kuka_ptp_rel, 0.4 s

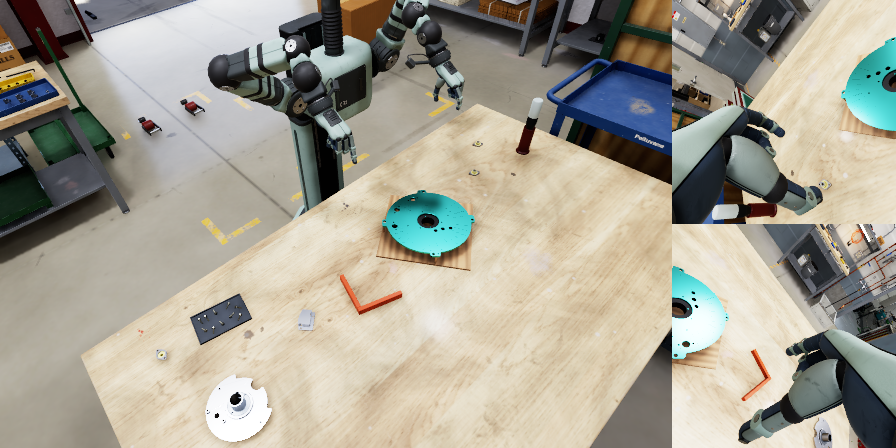R joints 170 53 43 105 73 -21 -45, 457 -328 340, 0 0 -100, 100 0 0, 61, tips 13 -11 103, 13 89 104, 5 37 62, -9 34 56. L joints 160 16 52 110 56 -22 1, 472 85 310, 0 1 -100, -100 -5 0, 45, tips 13 1 103, 13 -78 103, 5 -37 63, -9 -34 56. Torso joints 630. Base. Camera 1137 -876 983, -56 41 -72, 65 75 -7

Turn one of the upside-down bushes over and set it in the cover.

R: PTP_REL {A1 0.04, A2 0.05, A3 -0.02, A4 0.01, A5 0.02, A6 0.00, A7 -0.03}
R: GRIP(60.9)
L: PTP_REL {A1 -3.67, A2 2.59, A3 -6.41, A4 2.03, A5 1.09, A6 6.69, A7 4.29}
L: GRIP(21.4)
L: SET_thumb({thumb_x 0.8, thumb_y -14.0, thumb_z -8.0})
L: SET_index({index_x 0.6, index_y 13.5, index_z -7.4})
